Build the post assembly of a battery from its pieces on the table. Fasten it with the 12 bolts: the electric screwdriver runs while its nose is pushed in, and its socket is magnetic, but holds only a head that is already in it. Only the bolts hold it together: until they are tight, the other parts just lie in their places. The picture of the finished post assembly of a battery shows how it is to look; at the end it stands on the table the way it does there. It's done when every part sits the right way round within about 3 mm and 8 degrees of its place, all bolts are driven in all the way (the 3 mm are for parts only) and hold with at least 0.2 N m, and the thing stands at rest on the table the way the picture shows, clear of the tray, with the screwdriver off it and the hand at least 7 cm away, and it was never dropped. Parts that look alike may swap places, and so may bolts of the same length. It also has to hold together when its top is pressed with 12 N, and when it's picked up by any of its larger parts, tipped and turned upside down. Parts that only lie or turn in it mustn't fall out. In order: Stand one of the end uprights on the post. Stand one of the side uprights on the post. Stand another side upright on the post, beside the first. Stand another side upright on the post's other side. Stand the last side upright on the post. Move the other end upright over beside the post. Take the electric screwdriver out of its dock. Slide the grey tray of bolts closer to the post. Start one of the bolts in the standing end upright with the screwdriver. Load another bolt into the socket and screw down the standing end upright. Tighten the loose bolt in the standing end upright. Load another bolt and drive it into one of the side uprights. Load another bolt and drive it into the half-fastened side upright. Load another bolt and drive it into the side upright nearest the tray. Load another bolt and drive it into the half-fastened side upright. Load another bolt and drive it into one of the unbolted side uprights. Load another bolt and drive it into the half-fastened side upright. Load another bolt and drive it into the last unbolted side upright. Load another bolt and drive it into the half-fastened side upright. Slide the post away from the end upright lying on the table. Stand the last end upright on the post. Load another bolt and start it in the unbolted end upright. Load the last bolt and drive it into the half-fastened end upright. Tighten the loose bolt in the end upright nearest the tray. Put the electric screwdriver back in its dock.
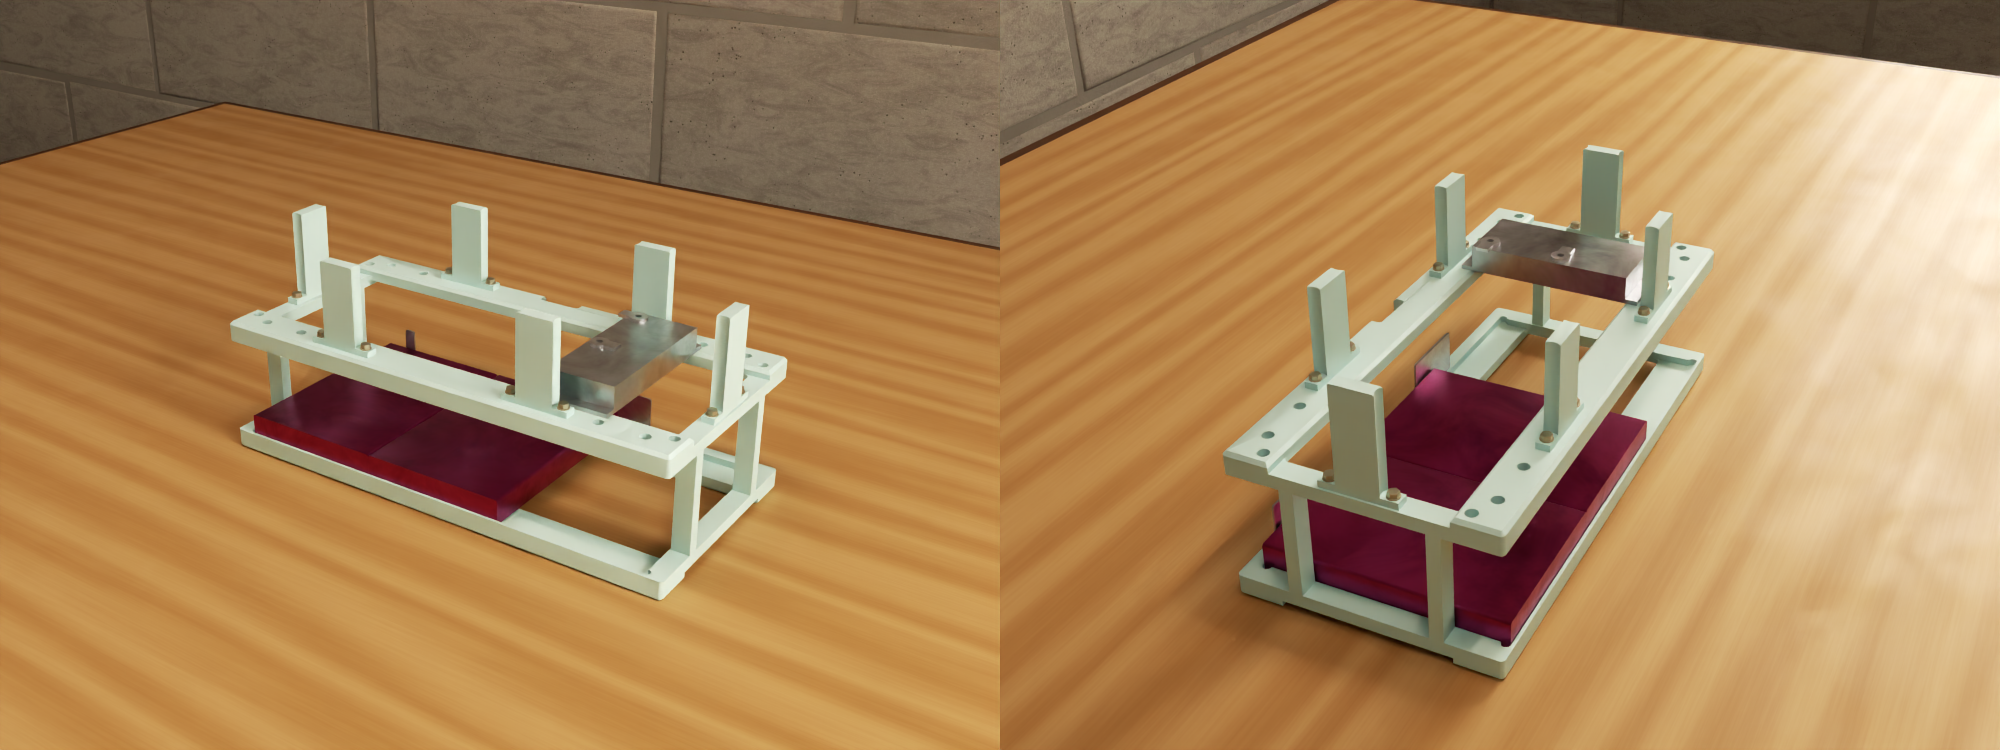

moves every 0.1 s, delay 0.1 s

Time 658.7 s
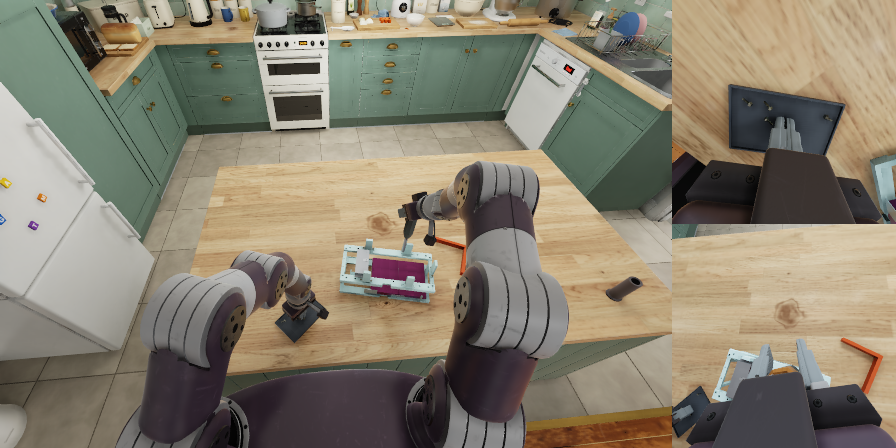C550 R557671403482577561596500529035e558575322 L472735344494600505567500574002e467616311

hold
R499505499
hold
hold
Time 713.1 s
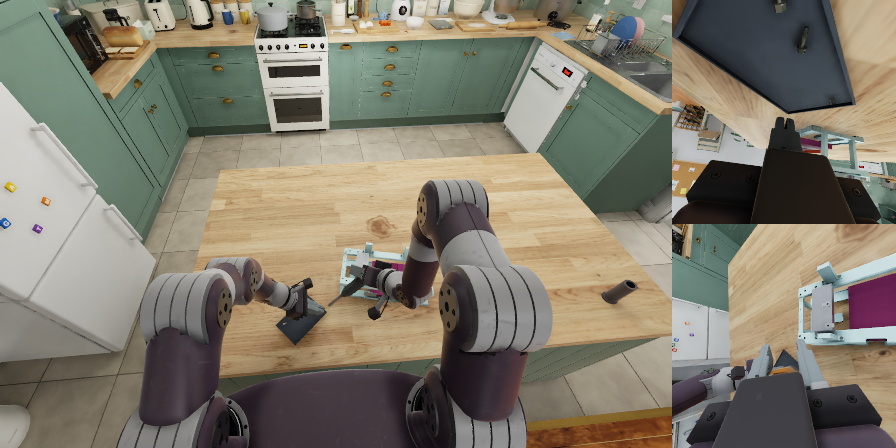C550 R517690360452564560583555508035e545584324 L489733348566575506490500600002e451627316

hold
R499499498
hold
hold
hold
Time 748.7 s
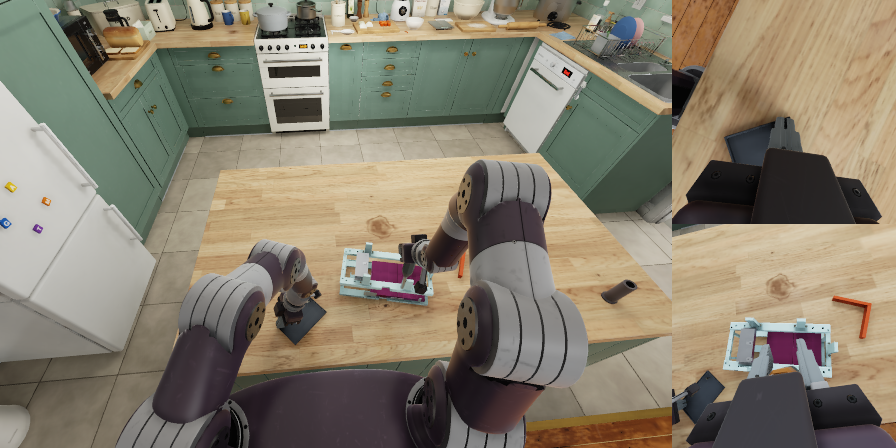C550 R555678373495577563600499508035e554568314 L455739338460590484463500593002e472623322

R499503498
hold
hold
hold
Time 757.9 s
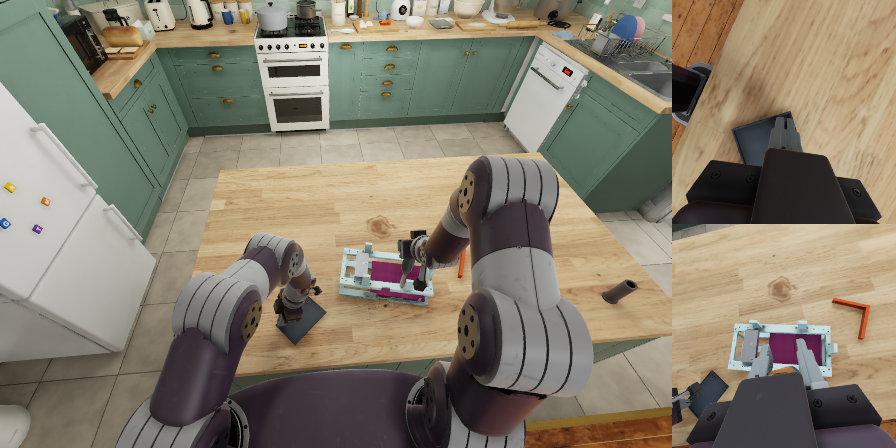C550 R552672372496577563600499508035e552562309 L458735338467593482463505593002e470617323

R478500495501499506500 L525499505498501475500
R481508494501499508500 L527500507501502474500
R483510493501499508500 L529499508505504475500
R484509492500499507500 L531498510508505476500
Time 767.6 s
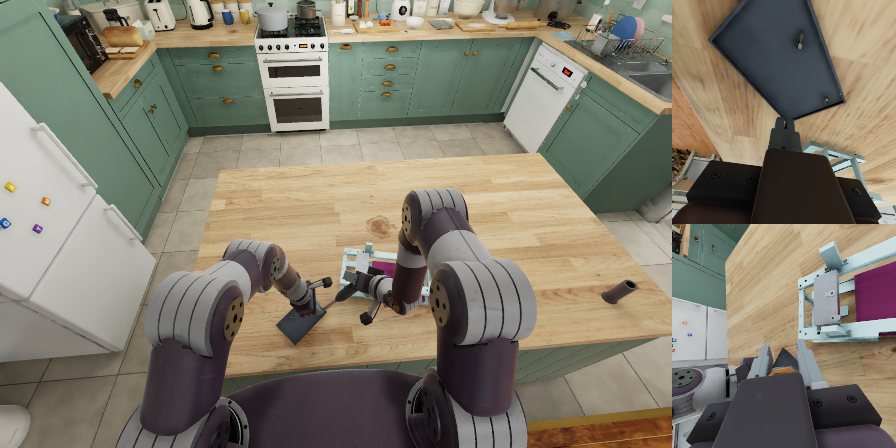C550 R513696360452564560583556507035e541591326 L488733347534594503491501600001e463615318

R498501499
hold
R499497499
R500496499
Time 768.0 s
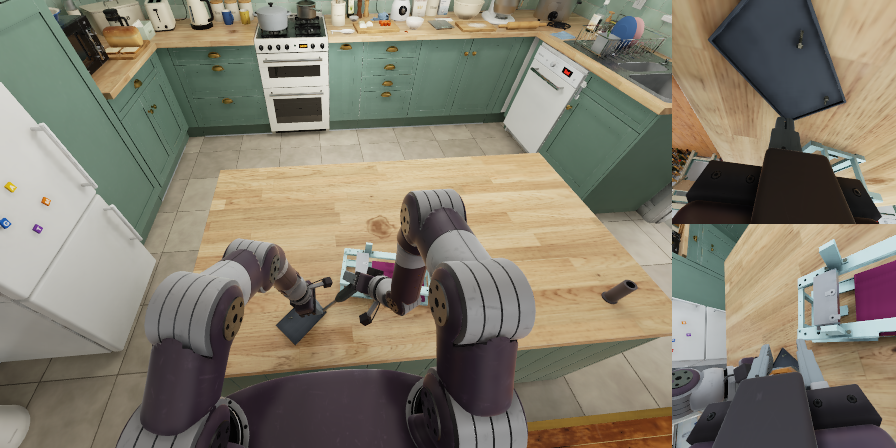C550 R513697360452564560583555507035e541591326 L488733347534594503491501600001e463615317

R500496499
R500497499
hold
hold
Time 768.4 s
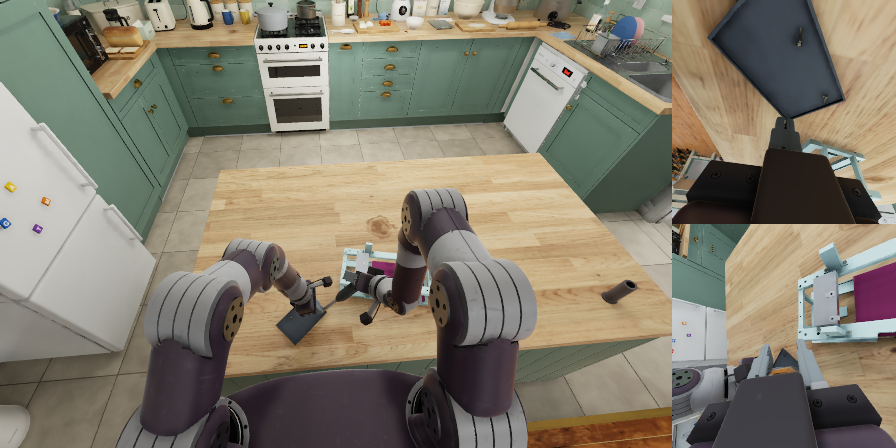C550 R513696360452564560583555507035e541590325 L488732347534594503491500600001e463615317

hold
hold
hold
hold
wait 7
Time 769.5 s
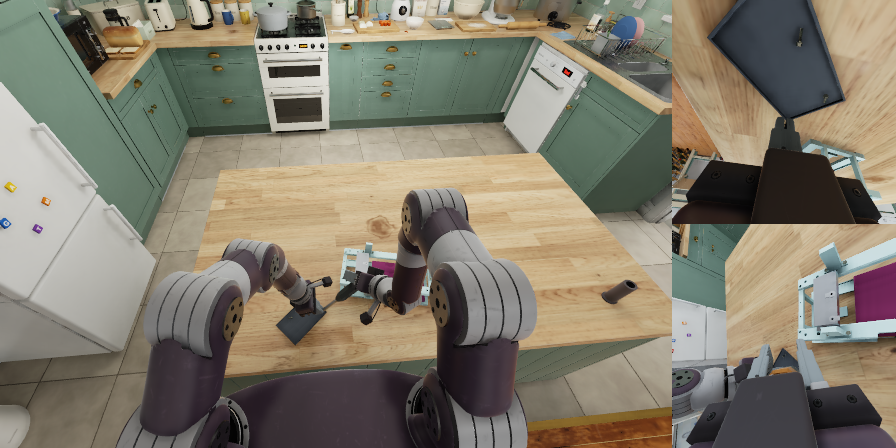C550 R513696360452564560583555507035e541590325 L488732347534594503491500600001e463615317

hold
hold
hold
hold
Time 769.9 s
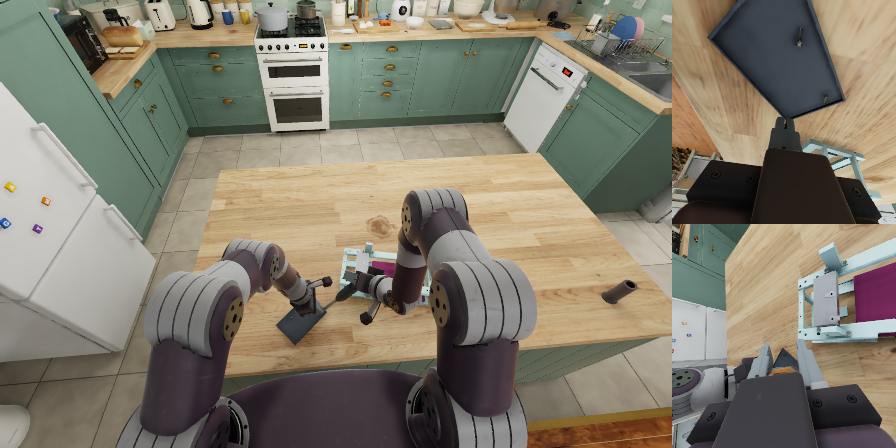C550 R513696360452564560583555507035e541590325 L488732347534594503491500600001e463615317

hold
hold
hold
hold
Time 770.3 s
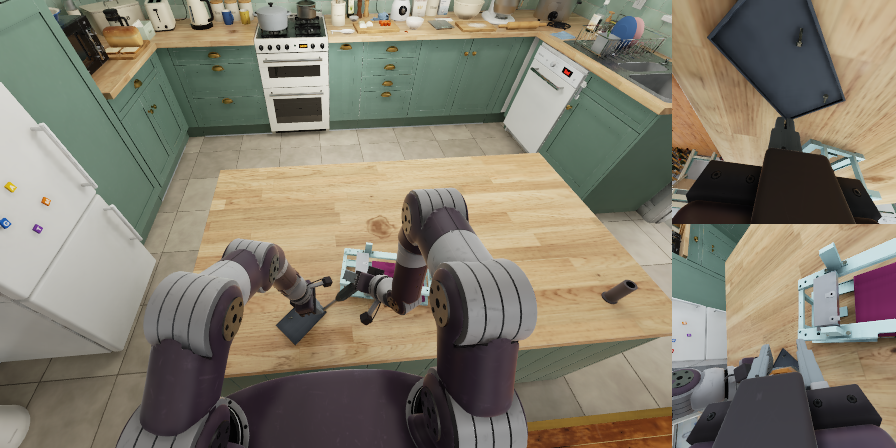C550 R513696360452564560583555507035e541590325 L488732347534594503491500600001e463615317

hold
hold
hold
hold
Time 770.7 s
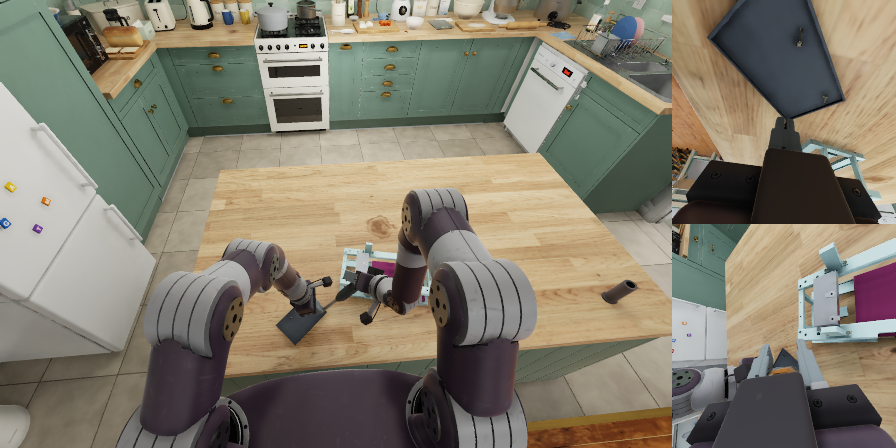C550 R513696360452564560583555507035e541590325 L488732347534594503491500600001e463615317

hold
hold
hold
hold
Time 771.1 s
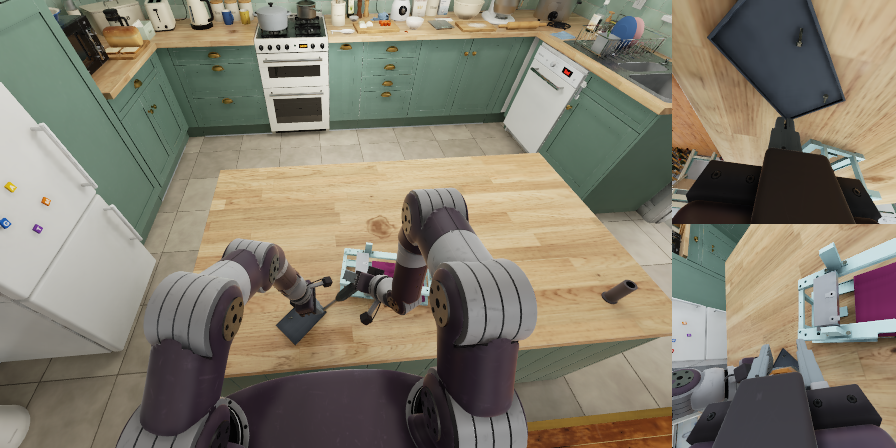C550 R513696360452564560583555507035e541590325 L488732347534594503491500600001e463615317

hold
hold
hold
hold
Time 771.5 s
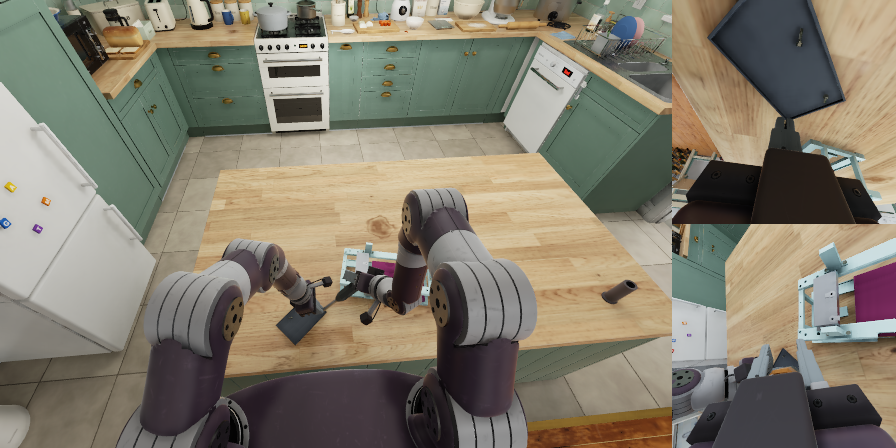C550 R513696360452564560583555507035e541590325 L488733347534594503491500600001e463615317

hold
hold
hold
hold
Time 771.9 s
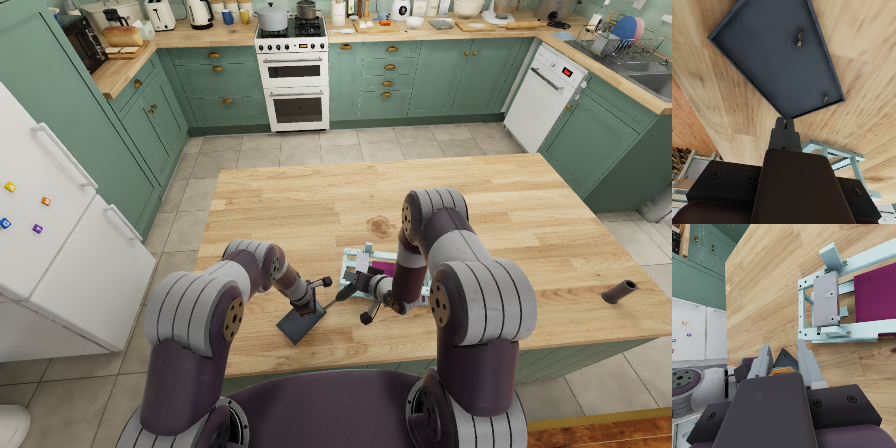C550 R513696360452564560583555507035e541590325 L488733347534594503491500600001e463615317

hold
hold
hold
hold
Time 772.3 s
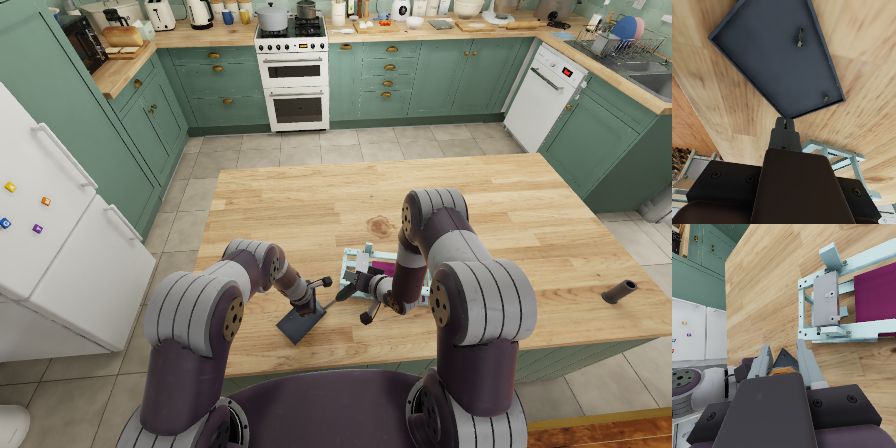C550 R513696360452564560583555507035e541590325 L488733347534594503491500600001e463615317

hold
hold
hold
hold
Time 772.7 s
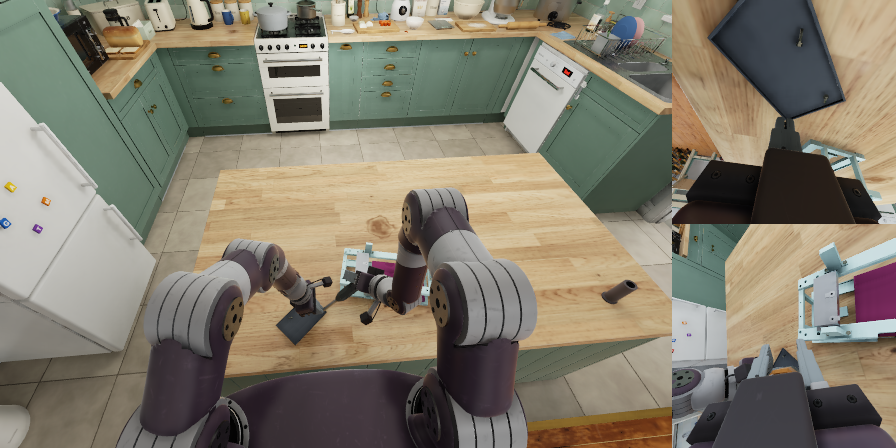C550 R513696360452564560583555507035e541590325 L488733347534594503491500600001e463615317

hold
R500498499
L500500499500500500514
L500500499500500500507
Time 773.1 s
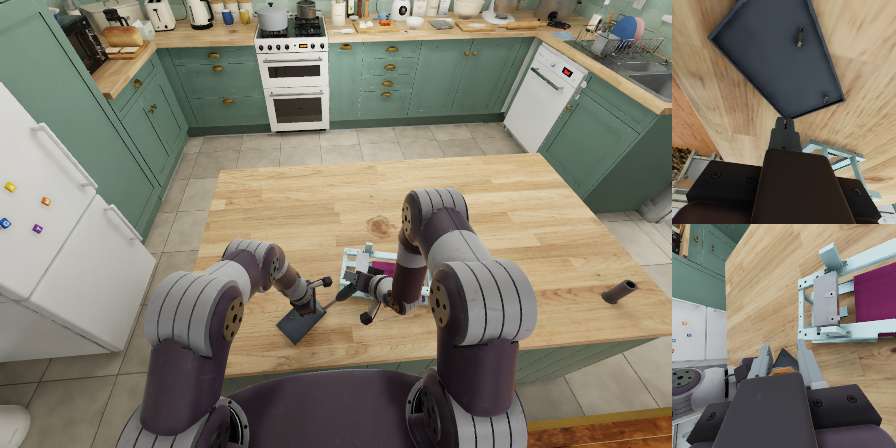C550 R513696360452564560583555507035e541590325 L488733347534594503491500600001e463615317

R500498499499500501500
hold
hold
hold
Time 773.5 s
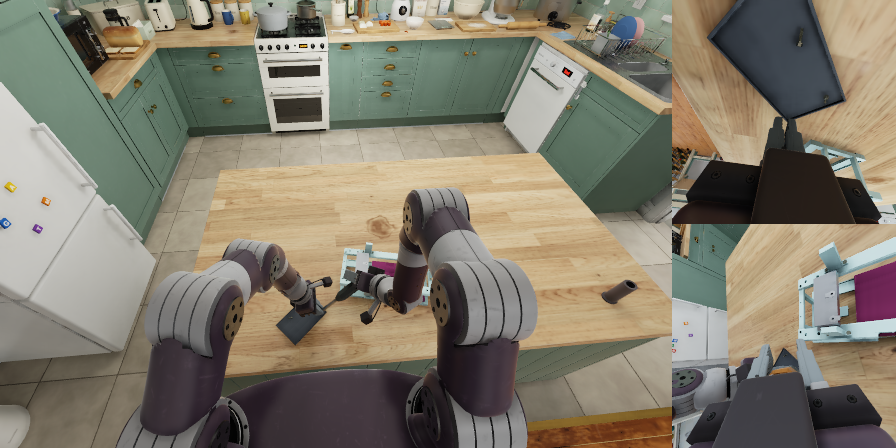C550 R513696360452564560583556507035e542590325 L488733347534594503491501600006e463615318

R500497498
R504493498
R509486499501500499500
R515476501501499498500
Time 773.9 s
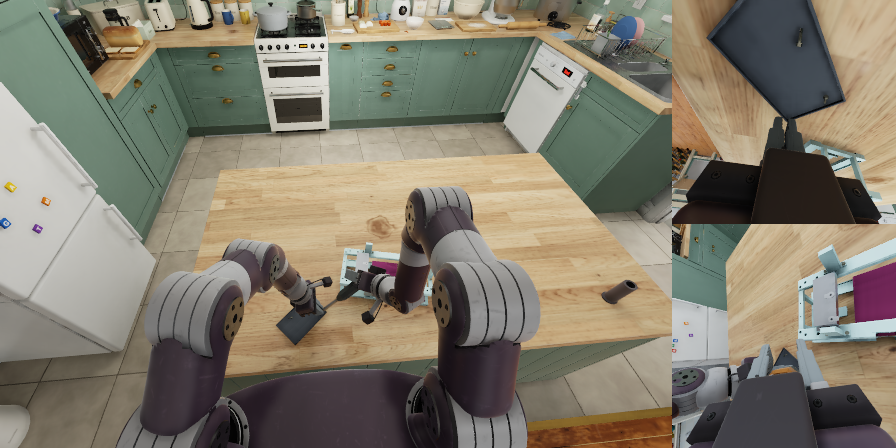C550 R515694360452564560583556507035e543589325 L488733347534594503491501600006e463615317

R520469502502499496500 L499499499501501500528
R523468502503499495500 L496498499502505501500
R522470503504498494500 L492497498504511503500
R521472503504499493500 L486497497508520506500
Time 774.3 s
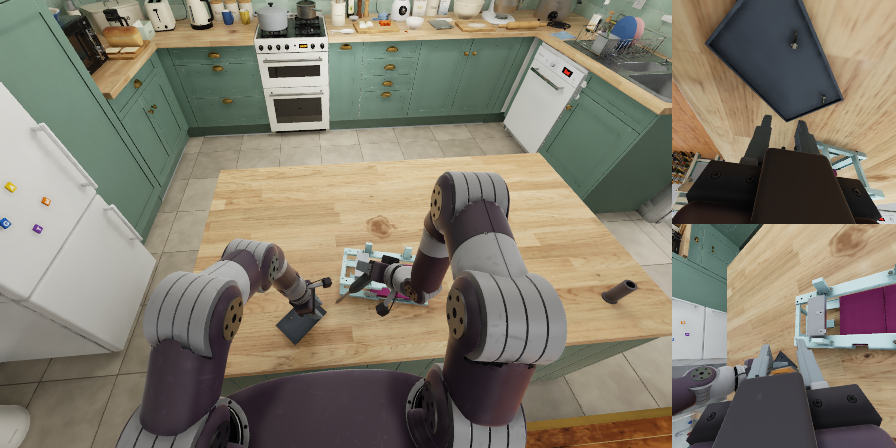C550 R523682361455565561586550510035e549577320 L487732348533594503496498600034e463615317

R520473503504500493500 L481496497510528508500
R519473502503500493500 L478494498511533509500
R518474502503500494500 L477494498511535510500
R517475501504500494500 L476494498511536510500
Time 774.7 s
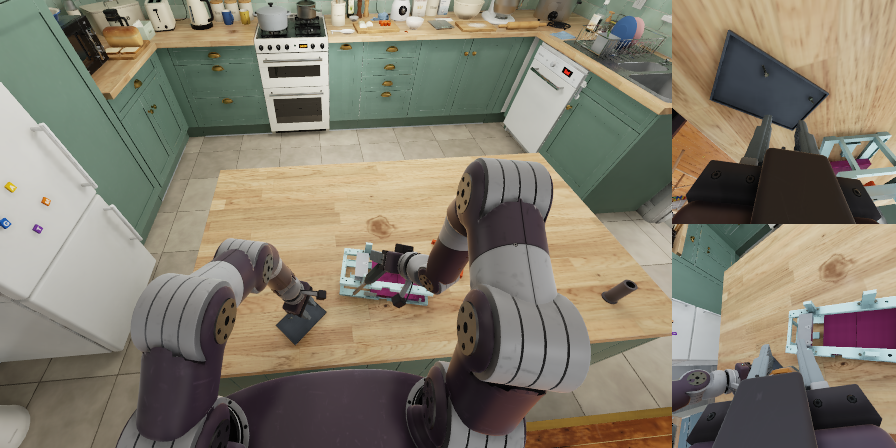C550 R532671362461567564591540514035e553566312 L479731347524597505539485591034e461612315

R518476502505501493500 L476495498510536510500
R517477502504501493500 L475494498509536511500
R517477502504501494500 L475494498508537511500
R517477502504501494500 L475494497508537511500
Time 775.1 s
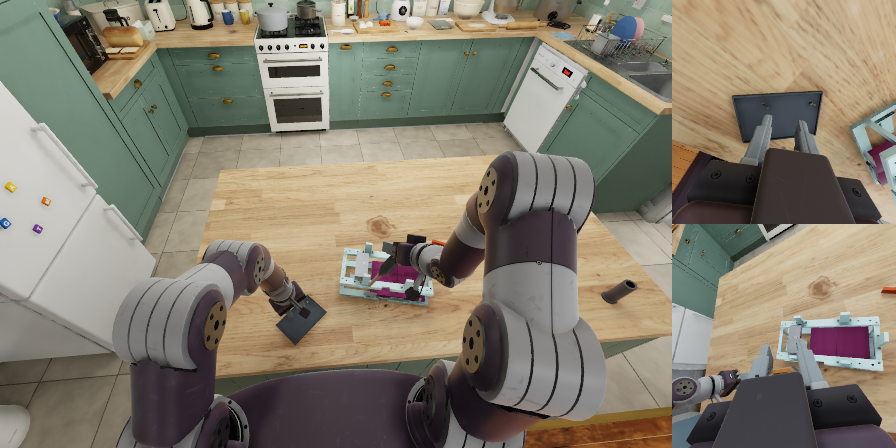C550 R540661363468566568594530515035e555558304 L468729346513599510582484554034e458609313

R518479502503501493500 L476495497507536511500
R522484503502503493500 L478495498506534510500
R527490505501504494500 L481495498505529509500
R532495506500505494500 L486496498503520507500
